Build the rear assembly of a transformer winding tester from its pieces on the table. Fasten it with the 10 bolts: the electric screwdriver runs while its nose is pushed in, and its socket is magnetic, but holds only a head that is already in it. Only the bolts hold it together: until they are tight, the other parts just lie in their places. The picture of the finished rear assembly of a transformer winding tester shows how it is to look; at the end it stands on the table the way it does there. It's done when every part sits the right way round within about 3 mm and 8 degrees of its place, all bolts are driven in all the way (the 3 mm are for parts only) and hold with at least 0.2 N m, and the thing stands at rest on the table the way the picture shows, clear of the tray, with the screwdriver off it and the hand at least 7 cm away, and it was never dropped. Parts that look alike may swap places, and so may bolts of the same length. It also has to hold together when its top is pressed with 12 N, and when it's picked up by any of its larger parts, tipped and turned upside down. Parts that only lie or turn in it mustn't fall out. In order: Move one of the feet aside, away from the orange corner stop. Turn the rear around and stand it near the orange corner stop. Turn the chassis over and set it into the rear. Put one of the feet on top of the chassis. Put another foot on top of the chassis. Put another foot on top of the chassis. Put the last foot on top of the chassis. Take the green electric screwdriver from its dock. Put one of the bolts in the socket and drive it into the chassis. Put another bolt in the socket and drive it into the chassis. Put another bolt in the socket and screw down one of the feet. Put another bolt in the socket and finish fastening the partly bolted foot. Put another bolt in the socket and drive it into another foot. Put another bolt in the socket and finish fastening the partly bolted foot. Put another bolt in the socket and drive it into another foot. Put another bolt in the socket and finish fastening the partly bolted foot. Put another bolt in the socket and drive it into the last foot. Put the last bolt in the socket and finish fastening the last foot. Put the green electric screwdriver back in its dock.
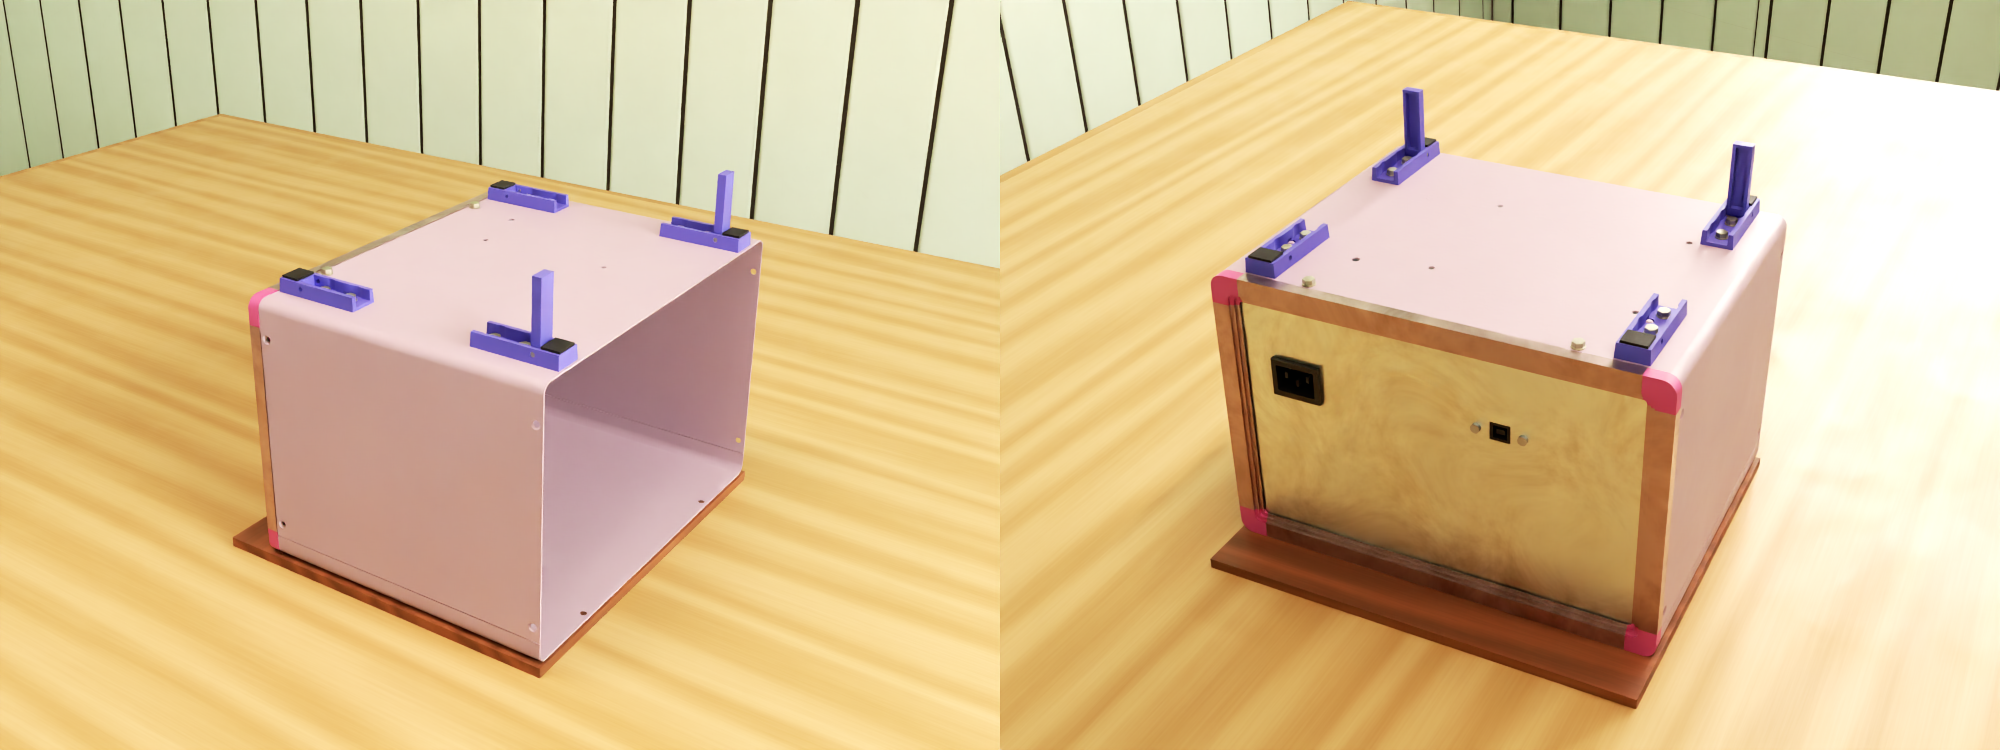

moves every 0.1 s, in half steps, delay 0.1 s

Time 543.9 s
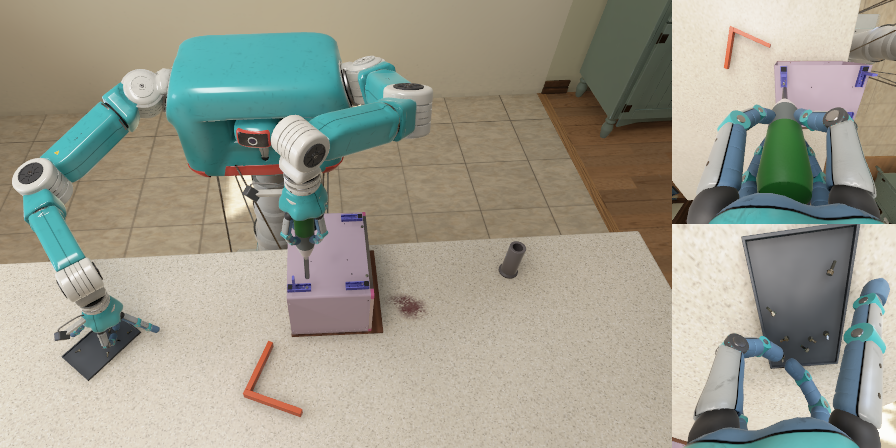C549 R378761397501600500497500600008t500489611i592500612m500511611r407500612e340702459 L491681405498600500427499568029t500523622i521500623m500481622r479500622e539649454

R499514499500536500500 Li461494470m498538470r539494471
R500512500500534500500 Li461494470m498538470r539494470
R500512500500528500500 Li461494470m498538470r539494470
R500512503500518500500 Li461494470m498538470r539494470
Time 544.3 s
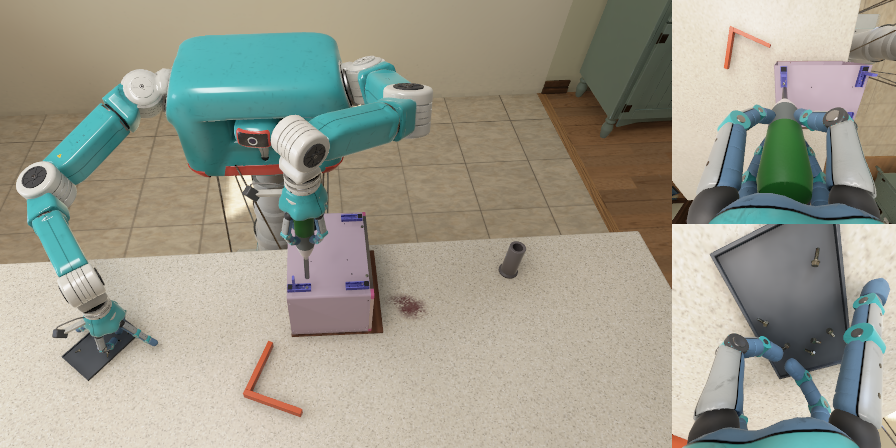C549 R378765396501600500522500597008t500489611i592500612m500511611r407500612e341704459 L491681405498600500427499568029t500523622i521500623m500481622r479500622e539649454

R500512503 Li461494471m498538470r539494471
R500510503 Li461494471m498538470r539494471
R500506503 Li461494470m498538470r539494470
Li461494470m498538470r539494470
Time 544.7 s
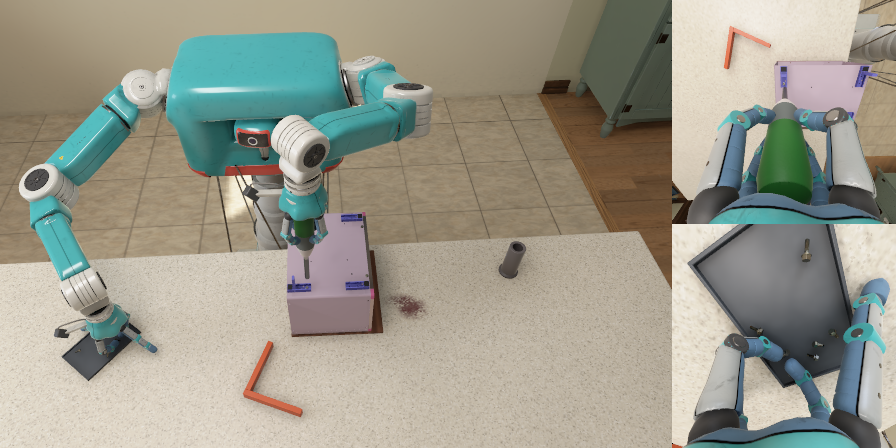C549 R378768396501600500530500595008t500489611i592500612m500511611r407500612e342706459 L491681405498600500427499568029t500523622i521500623m500481622r479500622e539649454

Li461494470m498538470r539494470
Li461494471m498538470r539494471
Rm500501500 Li461494471m498538470r539494471
Li461494470m498538470r539494470
Li461494470m498538470r539494470
R500500503 Li461494470m498538469r539494470
R500502503t500503501m500498501 Li461494471m498538470r539494471
R500504503t500504501m500496501 Li461494470m498538470r539494470
Rt500504501 Li461494470m498538470r539494470
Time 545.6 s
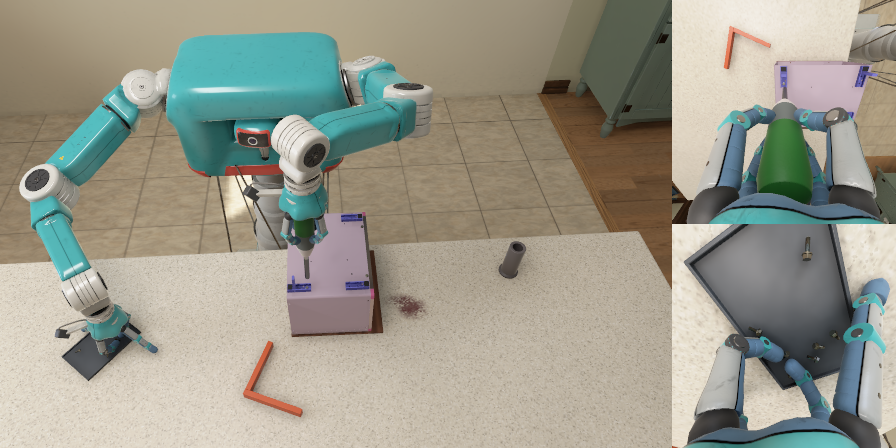C549 R378768397501600500530500595006t500491611i592500612m500510611r407500612e342706459 L491681405498600500427499568029t500523622i521500623m500481622r479500622e539649454

Rt500504501m500496501 Li461494470m498538469r539494470
Rt500504501m500496501 Li461494471m498538470r539494471
R500506503t500499500m500499500 Li461494471m498538470r539494471
R500506503t500501498i503500497m500496497r497500498 Li461494470m498538470r539494470
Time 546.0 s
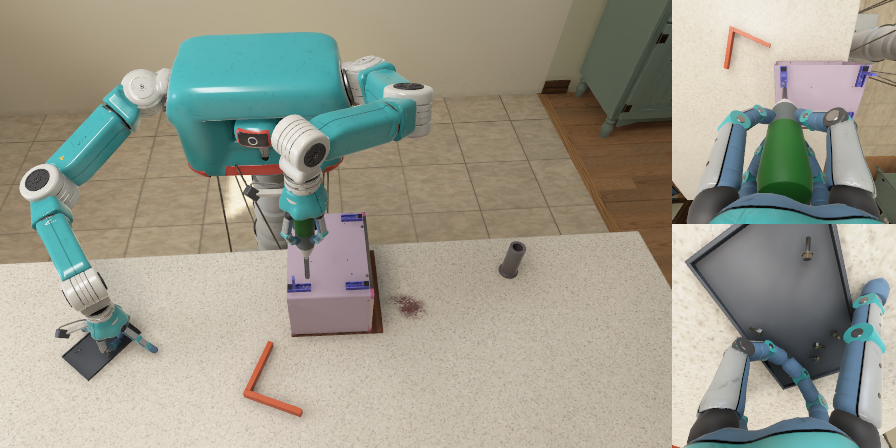C549 R378768396501600499530500595000t500495611i592500612m500507611r407500612e342706459 L491681405498600500427499568029t500523622i521500623m500481622r479500622e539649454

Rt500502497i501500499m500495496r499500499 Li461494470m498538469r539494470
Ri499500500r501500501 Li461494470m498538469r539494470
Rt500503499m500496498 Li461494471m498538470r539494471
Ri499500500m500495498r504500503 Li461494470m498538470r539494470
Rt500504498i499500501m500494497e504512504 Li461494470m498538470r539494470
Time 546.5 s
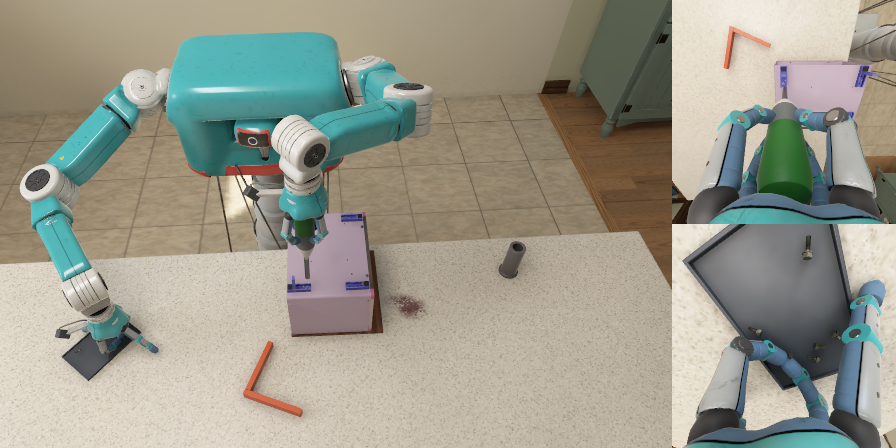C549 R378769397501600500530500595000t500495610i590500613m500506610r407500611e342707459 L491681405498600500427499568029t500523622i521500623m500481622r479500622e539649454

Ri498500501m500494496r504500503 Li461494470m498538469r539494470
R499504501500502500500i498500501r505500504 Li461494470m498538469r539494470
Rt500504497i497500502m500493495r506500504 Li461494471m498538470r539494471
Rt500505497i494500504m500492495r505500504 Li461494470m498538470r539494470
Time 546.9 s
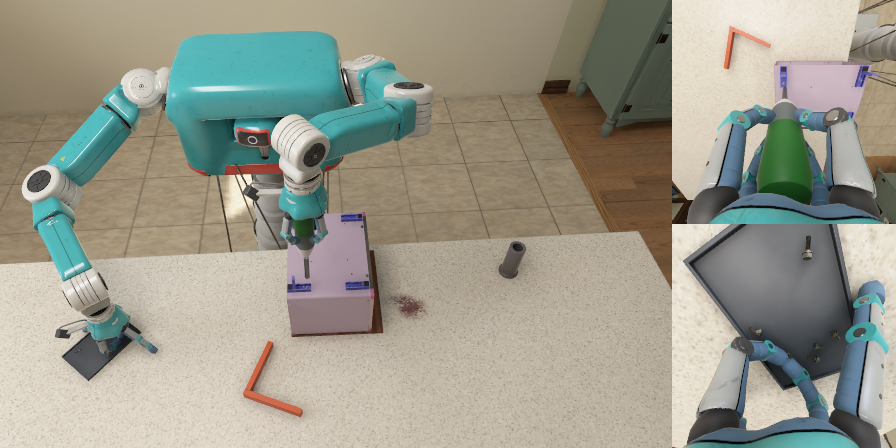C549 R378769396501600500530500595000t500495610i590500614m500506610r410500614e343708459 L491681405498600500427499568029t500523622i521500623m500481622r479500622e539649454

Rm500491494r504500503 Li461494470m498538470r539494470
R500504503500500500500r505500504 Li461494470m498538469r539494470
Rr505500503 Li461494470m498538469r539494470
Li461494471m498538470r539494471
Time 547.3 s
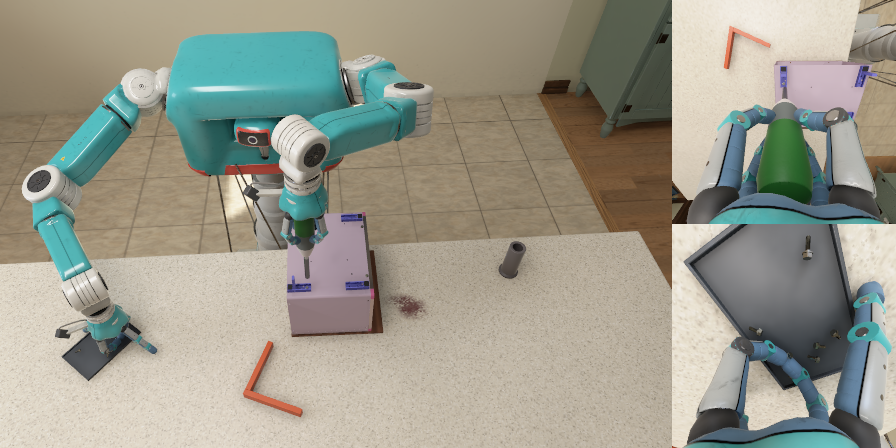C549 R378769396501600499530500595000t500495610i589500614m500506610r411500614e343708459 L491681405498600500427499568029t500523622i521500623m500481622r479500622e539649454

Li461494470m498538470r539494470
Rr506500504 Li461494470m498538469r539494470
Li461494470m498538469r539494470
Li461494471m498538470r539494471
Li461494470m498538470r539494470
Li461494470m498538469r539494470
Li461494470m498538469r539494470
R497494503501504499500 Li461494471m498538470r539494471
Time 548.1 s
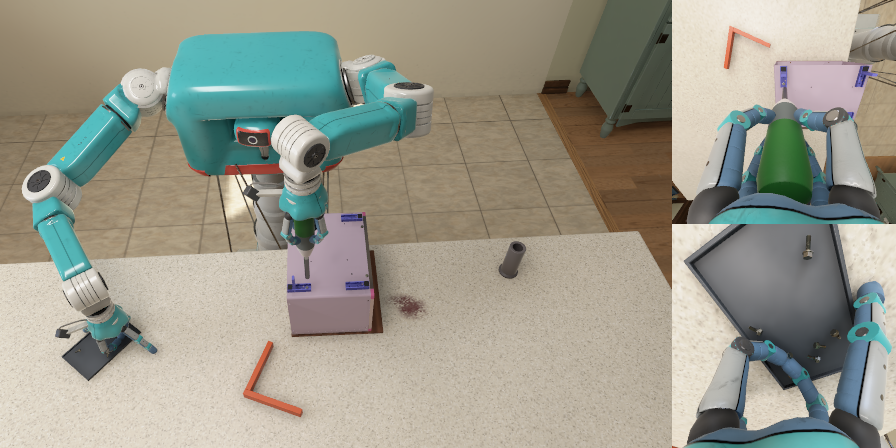C549 R378769396501600499530500595000t500495610i589500614m500506610r411500615e343708459 L491681405498600500427499568029t500523622i521500623m500481622r479500622e539649454

R499472504501512496500 Li461494470m498538470r539494470
R500452503500524492500t500505496i494500504r506500504 Li461494470m498538469r539494470
R501438504502538487500i494500503r505500503 Li461494470m498538469r539494470
R506440506504548485500i494500503 Li461494471m498538470r539494471
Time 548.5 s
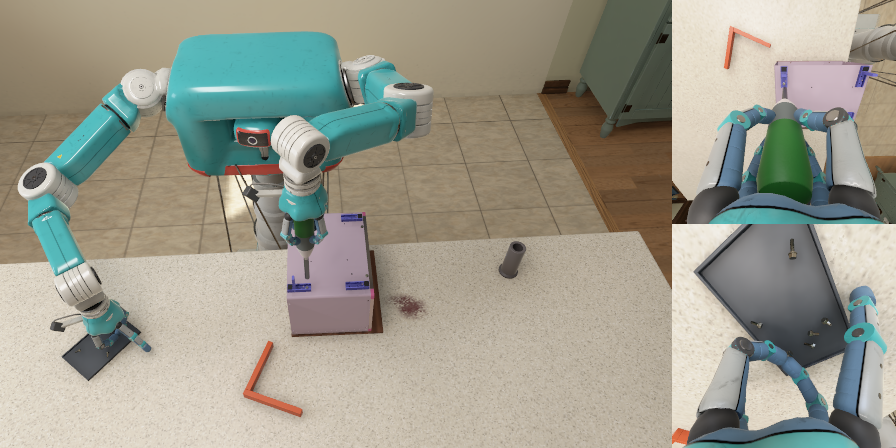C549 R379762397505600500542498591000t500495610i584500618m500506610r417500618e341706460 L491681405498600500427499568029t500523622i521500623m500481622r479500622e539649454

R513446507506552483500i495500503 Li461494471m498538470r539494471
R521450507507552482500i495500502r502500501 Li461494470m498538469r539494470
R524452507510552482500i496500502 Li461494470m498538469r539494470
R527458508512550483500 Li461494470m498538469r539494470
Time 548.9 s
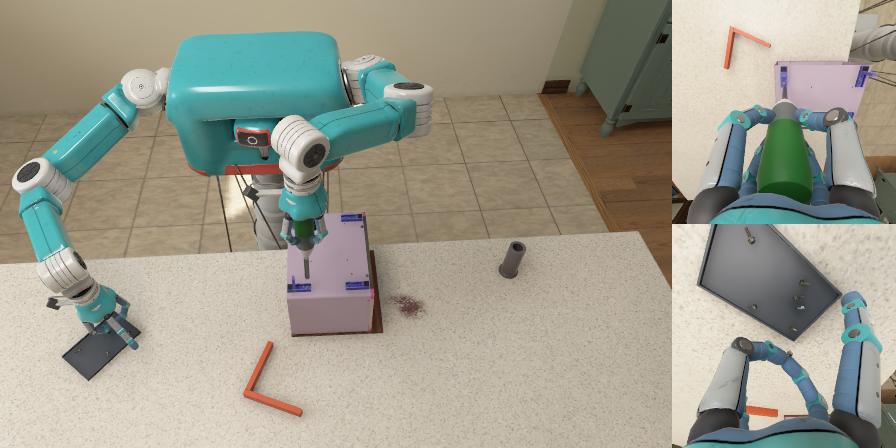C549 R382751398518598500572487568000t500495610i577500621m500506610r420500620e338704461 L491681405498600500427499568029t500523622i521500623m500481622r479500622e539649454

R530466508514550483500r501500501 Li461494471m498538470r539494471
R532472508514550483500 Li461494471m498538470r539494471
R535476508516550482500r501500500 Li461494470m498538469r539494470
R538480511519548482500r498500499 Li461494470m498538469r539494470
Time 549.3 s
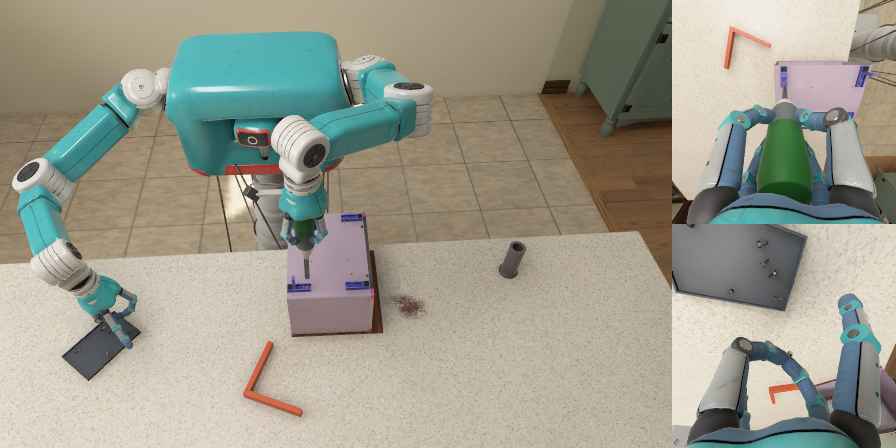C549 R389744399530595501589471534000t500495610i576500622m500506610r420500621e338704461 L491681405498600500427499568029t500523622i521500623m500481622r479500622e539649454

R541484511520548483500 Li461494470m498538469r539494470
R544486511520548483500r500500499 Li461494470m498538470r539494471
R544488511523546483500r498500499e504508499 Li461494470m498538470r539494471
R544490511524546482500r498500499 Li461494470m498538469r539494470
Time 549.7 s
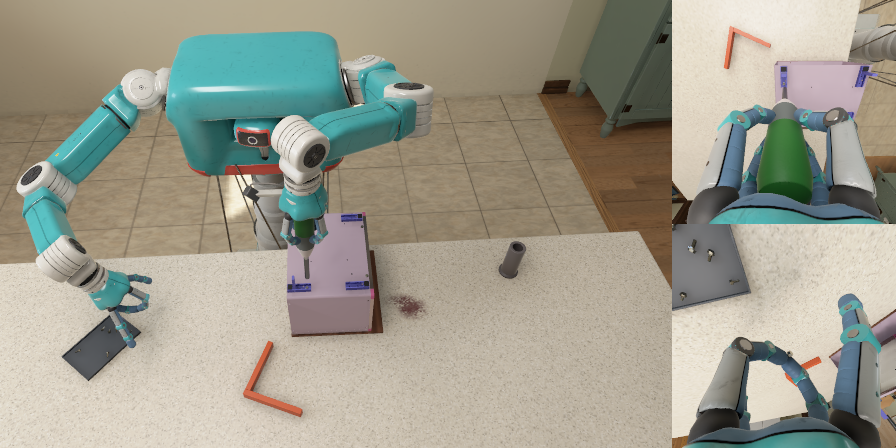C549 R399741401543590502590457496000t500495610i576500622m500506610r420500620e340706461 L491681405498600500427499568029t500523622i521500623m500481622r479500622e539649454

R544492511526544483500r501500500 Li461494470m498538469r539494470
R544496511527544485500r499500499 L494484506499500504500i461494470m498538469r539494470
R542500512529544483500 L484464515494502514500i461494470m498538470r539494471
R542500515530544482500r501500501 L468464531488502525500i461494471m498538470r539494471
